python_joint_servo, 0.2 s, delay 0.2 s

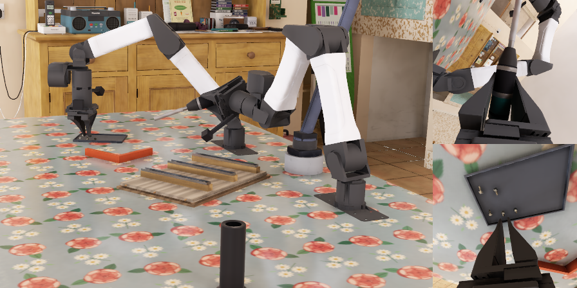R joints -23 41 70 69 90 -83, 449 -509 27, 0 0 -100, -87 49 0, 11. L joints 79 19 135 -70 89 -61, 196 -196 160, 18 -98 9, 45 16 88, 34. Camera 938 1542 473, -40 -89 -22, -92 40 2
right.servo_j([-0.395, 0.716, 1.224, 1.199, 1.569, -1.456])
right.gripper.move(0.011)
left.servo_j([1.371, 0.338, 2.360, -1.219, 1.550, -1.072])
left.gripper.move(0.034)

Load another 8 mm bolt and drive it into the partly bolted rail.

right.servo_j([-0.400, 0.723, 1.239, 1.179, 1.569, -1.463])
left.gripper.move(0.024)
